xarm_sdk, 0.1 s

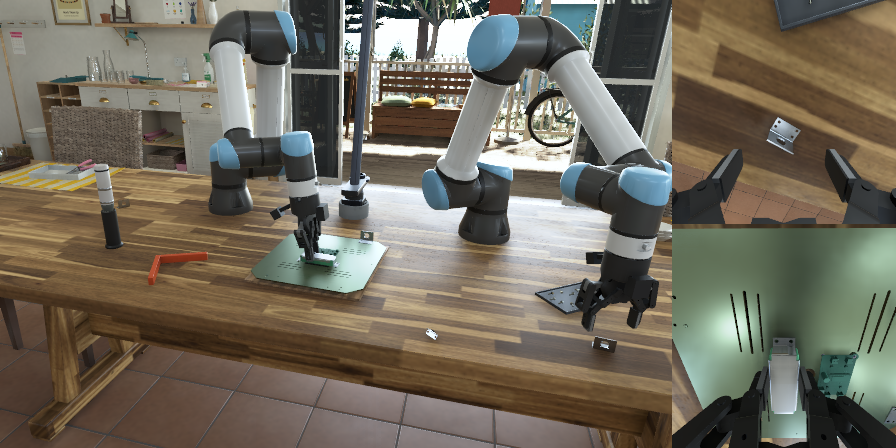R 417 -13 813, 1 13 -99, -100 5 0, 31. L 598 645 822, 0 0 -100, -38 92 0, 85. Camera 1522 347 1338, -90 -24 -37, -26 96 1
right.set_servo_cartesian([417.2, -12.7, 813.2, 180.0, 7.5, -93.1])
right.set_gripper_position(309)
left.set_servo_cartesian([598.0, 645.1, 822.4, -180.0, 0.2, -157.5])
left.set_gripper_position(847)

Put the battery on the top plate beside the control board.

right.set_servo_cartesian([417.9, -12.5, 811.1, 180.2, 7.4, -93.1])
right.set_gripper_position(201)
